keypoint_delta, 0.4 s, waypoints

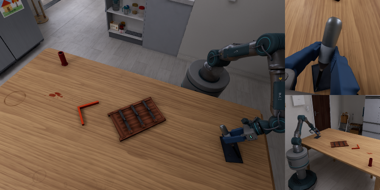R 538 811 370, -67 75 4, 49 39 78, 29. Base. Camera 887, 7 79 61, 100 -9 0

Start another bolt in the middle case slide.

R502497492520519534495495490
